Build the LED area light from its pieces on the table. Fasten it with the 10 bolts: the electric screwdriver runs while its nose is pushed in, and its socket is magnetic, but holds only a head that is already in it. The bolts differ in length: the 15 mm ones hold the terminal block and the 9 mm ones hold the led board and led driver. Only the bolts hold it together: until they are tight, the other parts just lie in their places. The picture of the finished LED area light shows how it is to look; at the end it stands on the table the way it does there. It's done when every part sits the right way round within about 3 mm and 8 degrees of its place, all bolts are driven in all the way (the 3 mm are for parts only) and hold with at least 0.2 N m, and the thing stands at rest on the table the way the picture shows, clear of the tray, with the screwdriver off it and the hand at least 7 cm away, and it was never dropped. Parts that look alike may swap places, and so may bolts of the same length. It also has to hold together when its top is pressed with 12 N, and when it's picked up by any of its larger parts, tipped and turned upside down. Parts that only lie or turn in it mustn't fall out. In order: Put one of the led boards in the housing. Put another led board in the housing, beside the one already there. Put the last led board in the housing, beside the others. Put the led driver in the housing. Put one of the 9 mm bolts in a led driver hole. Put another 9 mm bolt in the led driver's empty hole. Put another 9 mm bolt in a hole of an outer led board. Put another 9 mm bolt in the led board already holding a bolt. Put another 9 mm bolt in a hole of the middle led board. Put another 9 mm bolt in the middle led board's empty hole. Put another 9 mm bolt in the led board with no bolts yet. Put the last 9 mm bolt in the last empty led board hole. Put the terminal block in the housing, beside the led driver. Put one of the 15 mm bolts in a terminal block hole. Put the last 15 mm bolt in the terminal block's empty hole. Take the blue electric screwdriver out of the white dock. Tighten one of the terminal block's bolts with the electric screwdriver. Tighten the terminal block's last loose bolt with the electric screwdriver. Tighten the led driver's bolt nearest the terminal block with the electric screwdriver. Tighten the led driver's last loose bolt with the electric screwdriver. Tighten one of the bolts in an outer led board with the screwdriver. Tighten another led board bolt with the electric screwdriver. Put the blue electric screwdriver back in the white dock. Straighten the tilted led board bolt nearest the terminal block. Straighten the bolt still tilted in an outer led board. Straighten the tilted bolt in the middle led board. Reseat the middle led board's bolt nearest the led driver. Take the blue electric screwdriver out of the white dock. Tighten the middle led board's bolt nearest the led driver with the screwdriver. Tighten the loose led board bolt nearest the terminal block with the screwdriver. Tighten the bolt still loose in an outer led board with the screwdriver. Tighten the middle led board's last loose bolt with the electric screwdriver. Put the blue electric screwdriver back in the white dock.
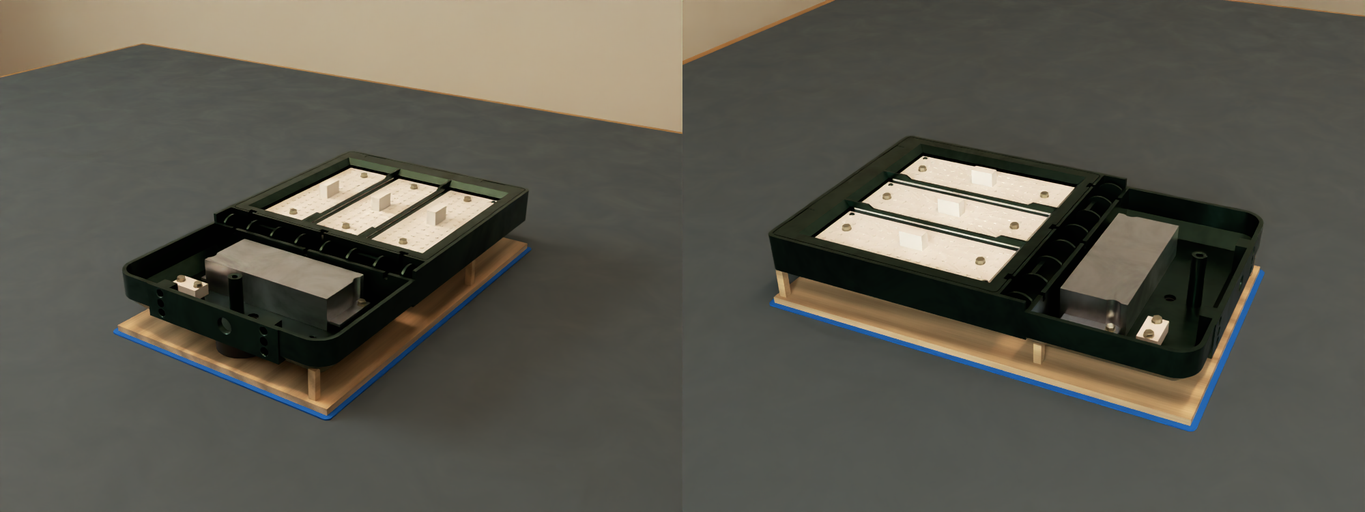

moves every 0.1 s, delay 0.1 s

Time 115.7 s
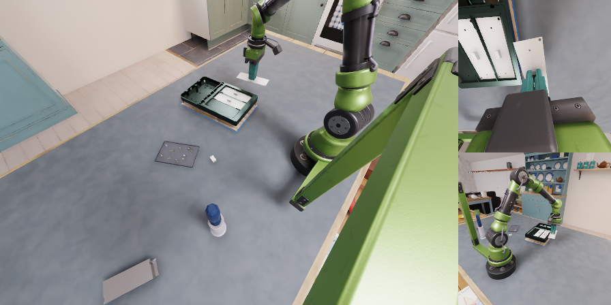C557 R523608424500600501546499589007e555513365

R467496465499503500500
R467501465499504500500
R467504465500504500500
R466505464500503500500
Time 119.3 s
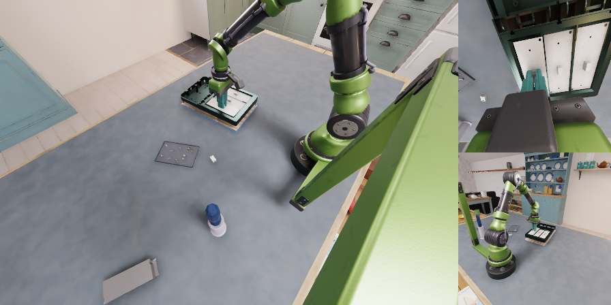C557 R491619392499600501556500583007e542514356

R500503500
R500506500
R500507500
R501508500
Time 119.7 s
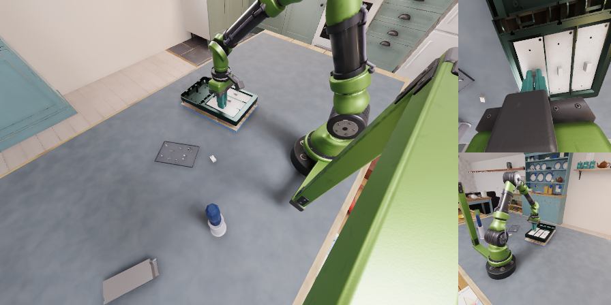C557 R491620392499600502556499583007e542515355

R500499500
R500499500
hold
hold
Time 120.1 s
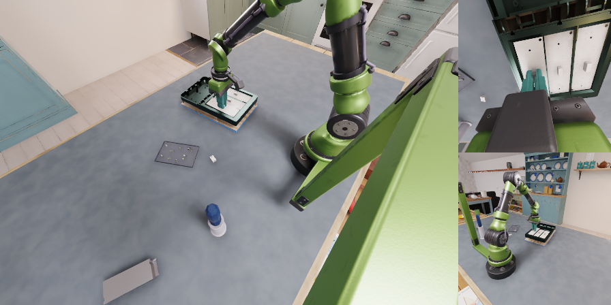C557 R491620392499600501556500583007e542515356

hold
R500500500500500500500
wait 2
R501501499
R501502499
R500502499
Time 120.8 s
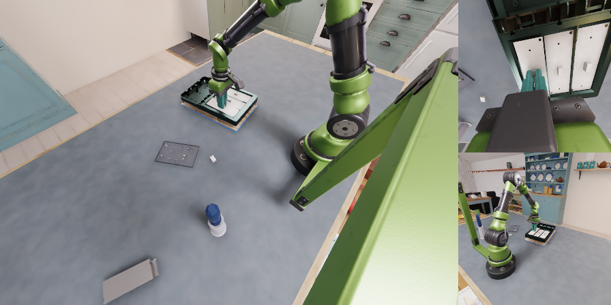C557 R491620392499600501556500583007e542515356

R499502499
R499503498
R500504498
R500503500
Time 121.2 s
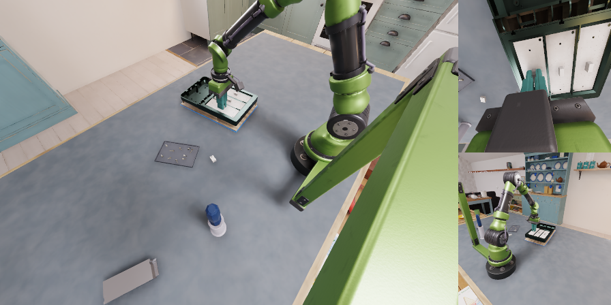C557 R491620391499600501556500583007e541515356

R500504501
hold
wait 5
R500502500501500501514
R500502500501500501509
